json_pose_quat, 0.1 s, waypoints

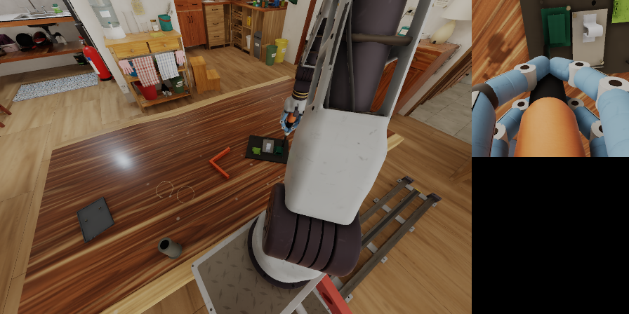R 617 -378 909, 2 2 -100, 75 66 2, 0, tips 20 -6 145, 18 6 146, -18 4 145, -18 -9 146. Base. Head -34 50. Camera 275 147 1378, 53 -36 -77, -56 -83 0
{"arm": {"position": [0.617, -0.378, 0.909], "rotation": [0.003, 0.414, 0.910, 0.012], "gripper": 0.000, "thumb": [0.020, -0.006, 0.145], "index": [0.018, 0.006, 0.146], "middle": [-0.018, 0.004, 0.145], "ring": [-0.018, -0.009, 0.146]}, "base": [0.000, 0.000, 0.000], "head": [-0.595, 0.873]}

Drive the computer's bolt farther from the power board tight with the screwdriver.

{"arm": {"position": [0.615, -0.379, 0.911], "rotation": [0.009, 0.414, 0.910, 0.015], "thumb": [0.019, 0.002, 0.141], "index": [0.018, -0.009, 0.137], "middle": [-0.018, -0.009, 0.138], "ring": [-0.018, 0.007, 0.138]}, "base": [0.000, -0.001, 0.000], "head": [-0.583, 0.873]}
